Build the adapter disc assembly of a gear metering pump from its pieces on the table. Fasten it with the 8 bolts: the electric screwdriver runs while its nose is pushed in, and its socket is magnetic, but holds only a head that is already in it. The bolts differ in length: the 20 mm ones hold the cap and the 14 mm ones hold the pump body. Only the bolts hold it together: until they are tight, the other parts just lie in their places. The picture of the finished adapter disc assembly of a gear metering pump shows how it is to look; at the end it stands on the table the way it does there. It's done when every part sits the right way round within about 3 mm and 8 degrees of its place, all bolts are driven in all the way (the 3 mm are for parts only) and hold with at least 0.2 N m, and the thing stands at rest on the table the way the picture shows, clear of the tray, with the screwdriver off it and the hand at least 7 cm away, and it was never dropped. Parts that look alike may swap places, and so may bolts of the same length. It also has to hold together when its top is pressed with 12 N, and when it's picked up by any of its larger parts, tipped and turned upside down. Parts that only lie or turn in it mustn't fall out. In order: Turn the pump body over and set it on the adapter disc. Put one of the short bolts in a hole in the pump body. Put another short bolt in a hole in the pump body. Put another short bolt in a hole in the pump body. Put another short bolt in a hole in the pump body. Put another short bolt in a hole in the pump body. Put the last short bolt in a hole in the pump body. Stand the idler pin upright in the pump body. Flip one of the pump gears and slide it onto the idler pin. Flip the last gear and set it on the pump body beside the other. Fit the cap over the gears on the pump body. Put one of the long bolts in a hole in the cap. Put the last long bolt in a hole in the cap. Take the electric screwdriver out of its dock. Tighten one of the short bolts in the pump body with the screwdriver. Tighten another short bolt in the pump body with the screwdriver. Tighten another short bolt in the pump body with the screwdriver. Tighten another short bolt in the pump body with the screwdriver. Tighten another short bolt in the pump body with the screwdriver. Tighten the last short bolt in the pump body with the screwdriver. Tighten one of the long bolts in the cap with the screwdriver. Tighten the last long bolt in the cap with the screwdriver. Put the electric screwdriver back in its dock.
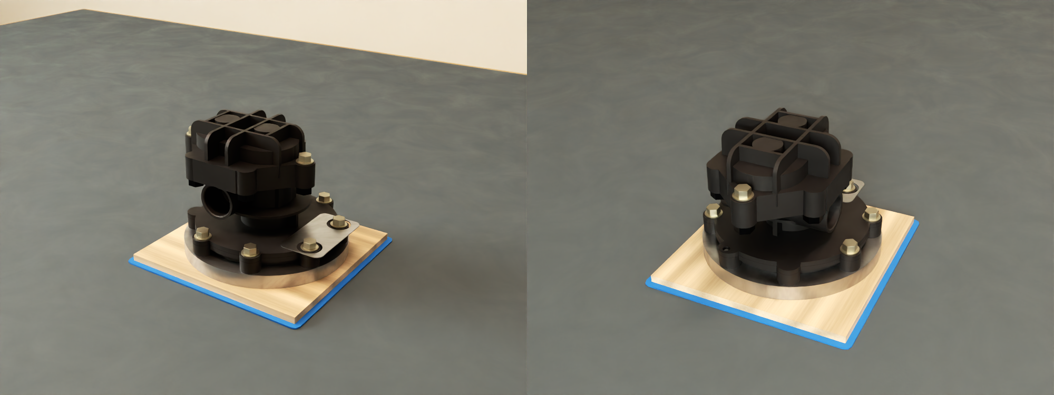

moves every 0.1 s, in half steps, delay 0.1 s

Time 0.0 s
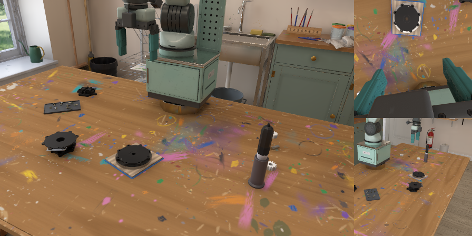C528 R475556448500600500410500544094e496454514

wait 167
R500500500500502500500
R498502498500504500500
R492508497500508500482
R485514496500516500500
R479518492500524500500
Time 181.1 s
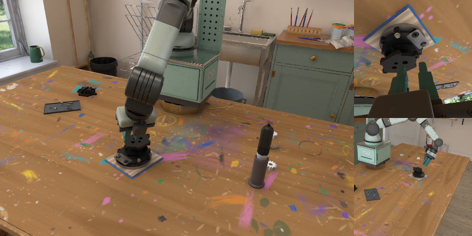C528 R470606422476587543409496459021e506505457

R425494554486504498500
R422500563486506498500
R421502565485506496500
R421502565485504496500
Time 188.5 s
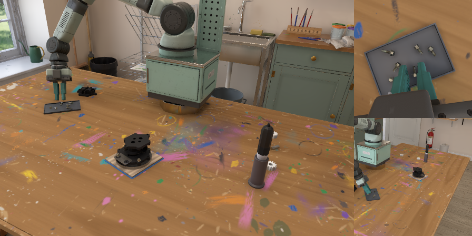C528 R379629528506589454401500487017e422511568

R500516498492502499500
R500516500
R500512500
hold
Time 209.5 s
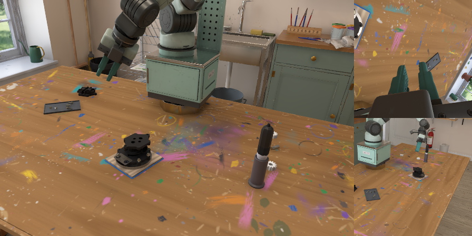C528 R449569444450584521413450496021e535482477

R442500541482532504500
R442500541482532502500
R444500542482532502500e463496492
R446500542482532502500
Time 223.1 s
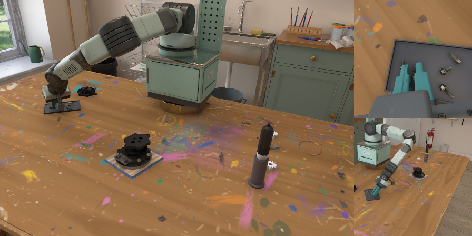C528 R375632520463579548579500561011e461545460

R519478474495496489500
R530474459494496485500e519464490
R542476443492494479500
R553478430489492473500
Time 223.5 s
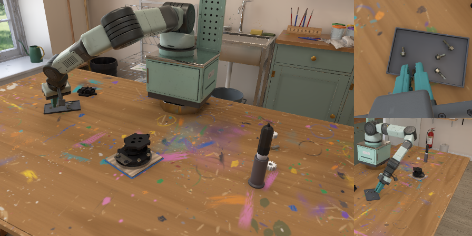C528 R381627512469584544577495564011e464538459

R558482427487490469500e522448496
R564484427484490468500
R567484428483490470500
R568482426483490470500e518450502
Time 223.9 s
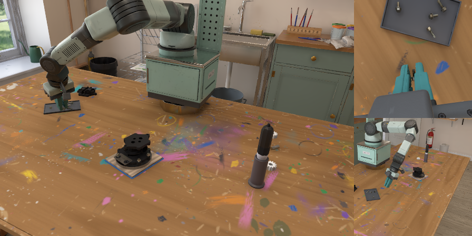C528 R394623497486593533570486570011e469526458

R569484428483488470500
R571486428483488470500
R569490430481488472500
R567496430481488472500e505472508
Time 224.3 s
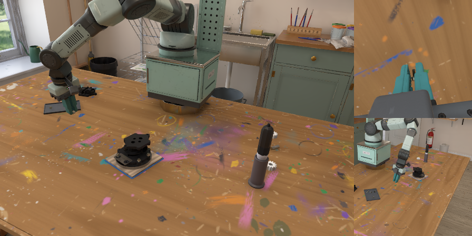C528 R409619481504598520559481578011e472516459

R563502433481488472500
R561504433479490472500
R561504433479490474500
R565504431477488474500e494492505
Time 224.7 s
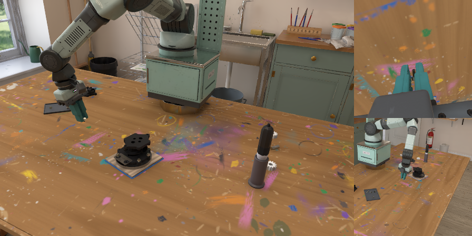C528 R424619466524597507548482586011e472510461

R563502433477488474500
R563500433477490474500
R565500434475490477500
R566500438475490477500e494502503
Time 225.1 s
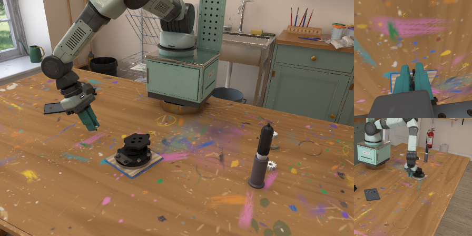C528 R438620451541591494538489592011e471509462

R564502445478492478500
R559508451480492482500
R550514462485494488500
R541520471491496491500
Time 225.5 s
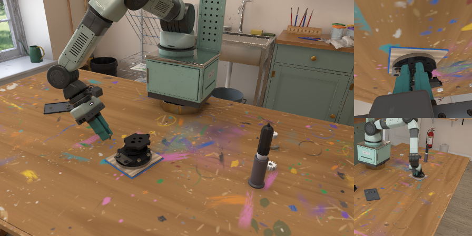C528 R452621440555582483530499595011e470510462

R528522483495498494500
R515518494
R508514499
R504508500
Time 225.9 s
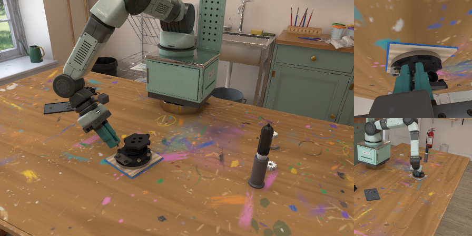C528 R457625436558579481529501596011e470513461

R502504500
hold
hold
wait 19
R500504502498500500500
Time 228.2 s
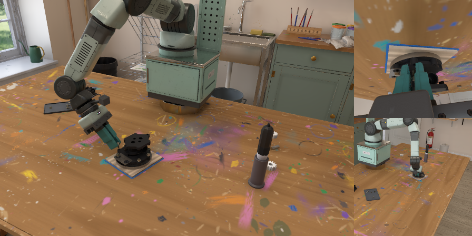C528 R457626436558579481529501596011e470513461

R502506502
R504508502
R502508502
R500506502
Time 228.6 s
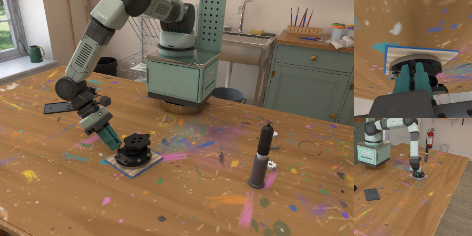C528 R458627437558579481529502596011e470514461

hold
R498502498
hold
R502500500
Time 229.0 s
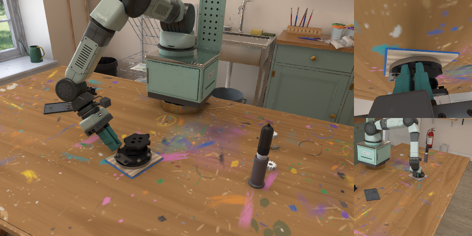C528 R458628437558579481529502596011e469515460

hold
R502500502
hold
R498500502
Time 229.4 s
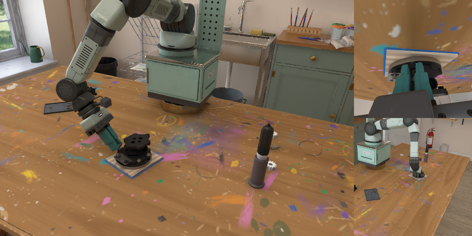C528 R458628437558579480529502596011e469514460

Re502506498
R498500500
R500500498
R500500496
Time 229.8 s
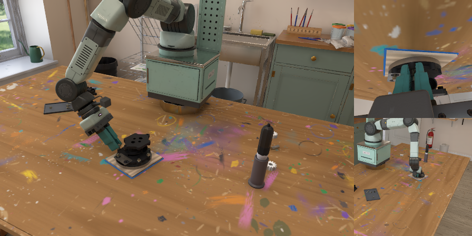C528 R458628437558579480529502596011e470515460

hold
R502500502
R502502502
hold
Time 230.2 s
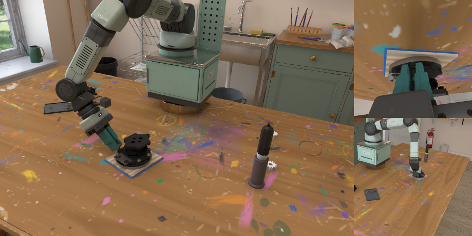C528 R458628437558579481529502596011e470515460

R500504500
R500508500
R500508500
hold
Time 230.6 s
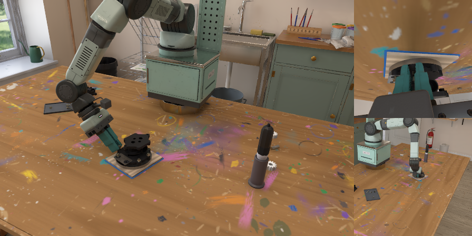C528 R458629437558579481529502596011e470516460

hold
hold
hold
R500500500500500498514
R500500500500500498505
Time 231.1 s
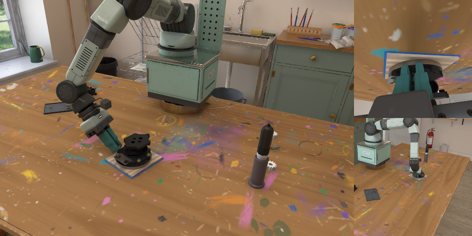C528 R458629437558579480529502596011e469516460

R500500500500500500500
hold
hold
hold
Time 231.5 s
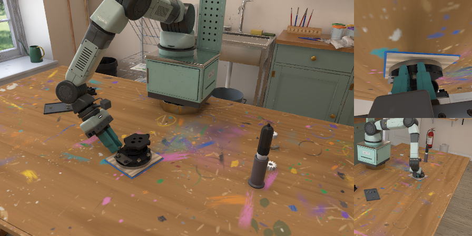C528 R458629437558579480529502596016e469516460

hold
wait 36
R500498500
R498494500
R492486503
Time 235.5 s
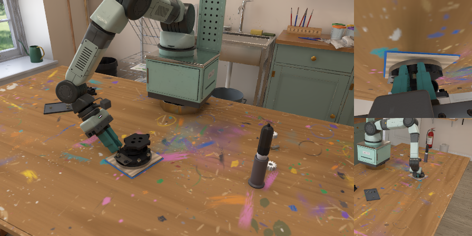C528 R458629437558579480529502596016e469516460

R483476508502502502505
R472472517504502504500
R459474529507504505500
R445480544511508509500e493486509
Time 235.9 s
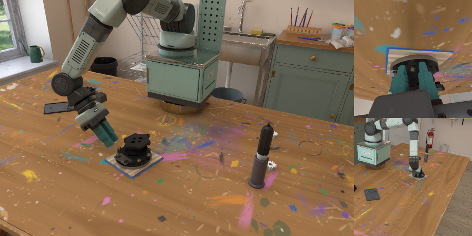C528 R453624440556581482530501595021e469513461

R434486560515510512500
R427494568518512516500
R420500575518514518500
R422502575518514518500e485504506
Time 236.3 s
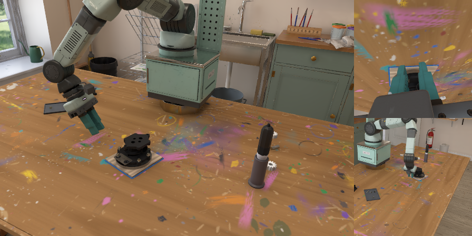C528 R438622453546588487539493592021e466510464

R422504577518514520500
R422504577518514520500
R422504577516514520500e481512506
R420504579517516522500
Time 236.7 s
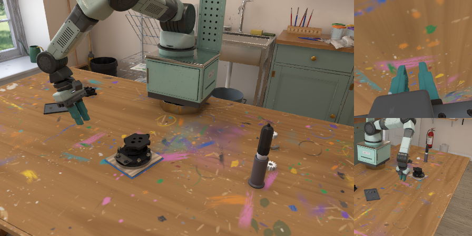C528 R420622470531595495550488586021e462511466

R426504577516516520500
R422504579516516520500
R424502575515516523500e475522509
R422502577513516523500
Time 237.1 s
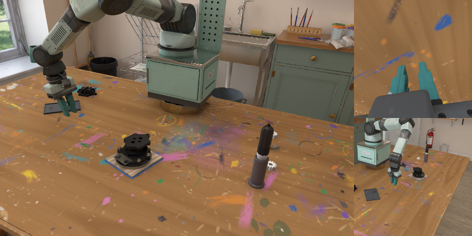C528 R403623487516599503562487577021e456514468

R426502575513514523500
R422502577513516523500e471526513
R420502575511516523500
R423504573511516523500
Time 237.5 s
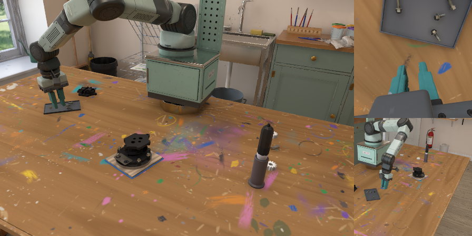C528 R385623504500599512573492568021e449519471

R436506561508514521500
R451510550506510517500
R464512534505506511500e483524510
R476512521503504508500
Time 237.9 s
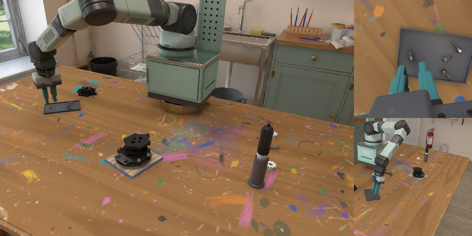C528 R372625517488598518580499560021e442524476

R491510509
R498508502
hold
hold
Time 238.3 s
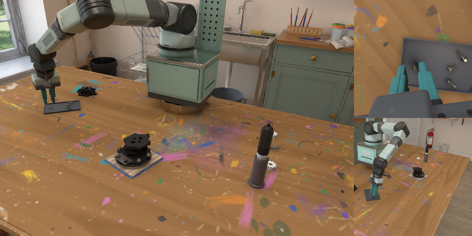C528 R370627519486597518580501559021e441527477

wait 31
R500500500502500502500
R500500500506500503496
R498500502513500509500
R498502502520500514500
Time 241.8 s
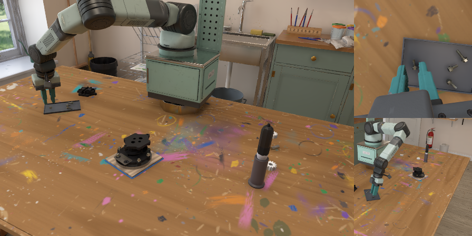C528 R370627519484597520580500559020e442528476

R498502502524502517500
R498502504528502519500
R498502504530500521500
R498500504531500523500e562578459
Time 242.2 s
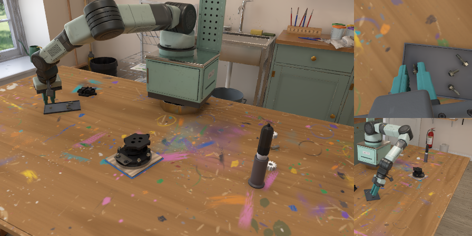C528 R370628520473589537581500559017e450536467

R498500504528500521500
R498504502526500519500
R496510502520500516500
R498514500513500511500
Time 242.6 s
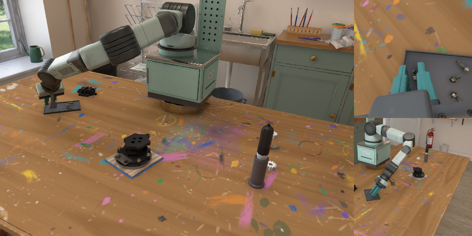C528 R370628521461574555581500559017e463553460

R500518500
R500516498
R500512500
R500506500
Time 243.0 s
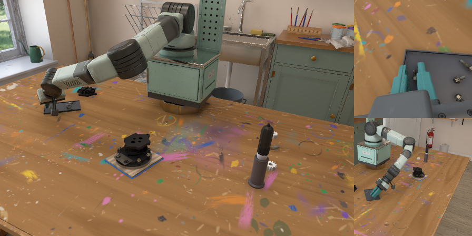C528 R369631520457569559581500559017e466561460

hold
R500502500500500500483
hold
hold
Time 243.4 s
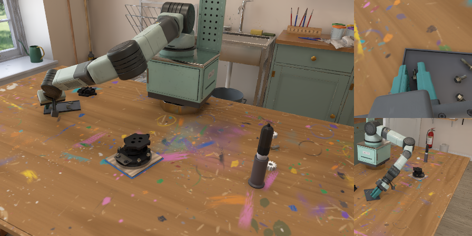C528 R369632520457569559581501559017e466562460

hold
hold
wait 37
R500496500
R500494500
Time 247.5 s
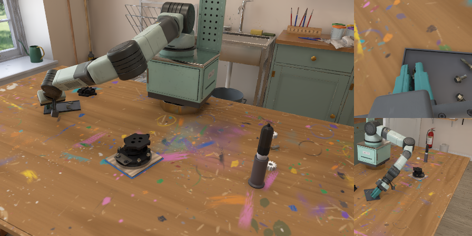C528 R369632520457569559581500559011e466562460

R504488496502498498500
R507482491504496496500
R516474480503494492500
R525470469504490485500e526474483
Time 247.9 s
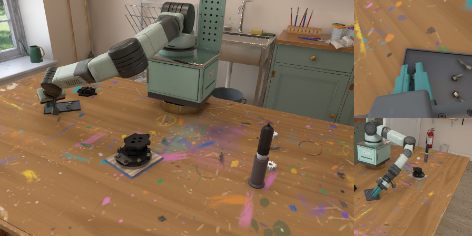C528 R371629519458569559580498560011e467560459

R534472458508486479500
R541474451509482475500
R548476446509480473500
R550478446509478471500
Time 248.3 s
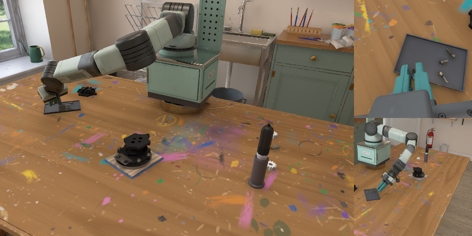C528 R379623509462572558570482569011e474553455

R548478444509478471500
R548478444509478471500
R546480445509478473500e537470490
R546482445507478471500
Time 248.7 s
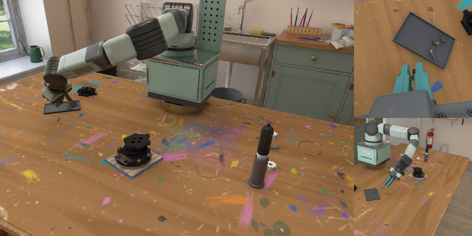C528 R390618497468576557551463578011e482543452

R542484447507478471500
R540486445507478473500
R538488445505476473500
R540488445505476471500e520476498
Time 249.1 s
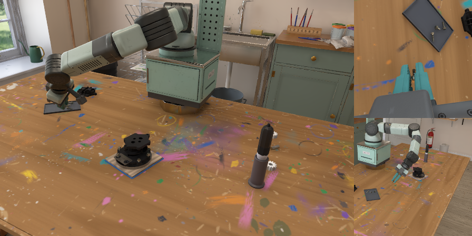C528 R399614485474579556528450582011e489536451

R544488445505476471500
R544486445505476473500
R544486447503476474500
R546488447503476474500
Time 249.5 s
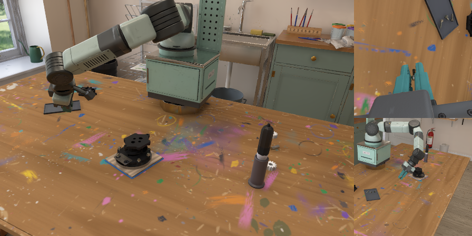C528 R409612473480581555501444583011e493530451

R548490446503476472500
R549490448501476472500
R548488446501474472500e514478502
R548488444501474474500
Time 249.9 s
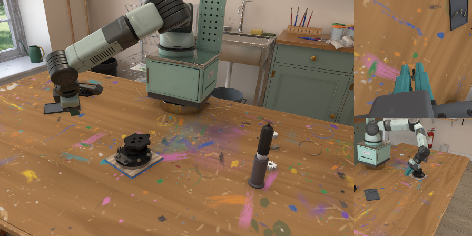C528 R420609461488584553473446580011e496523451

R547488449501476474500
R548488446499474474500
R549488448499474474500
R551486448499474474500
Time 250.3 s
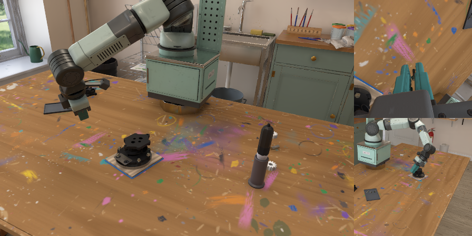C528 R430606450494586551448453571011e498519452

R551492450497474472500e504490504
R551498454497474474500
R551506452497474474500
R553514448497474474500
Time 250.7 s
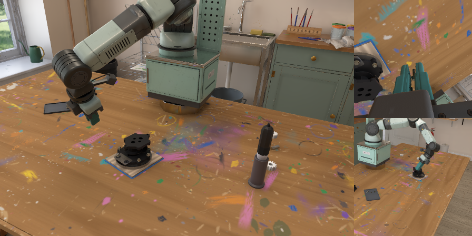C528 R442605439501587550426467559011e500517453

R552524446497474474500
R553532448495474474500
R551536448493474475500
R551536450493474475500
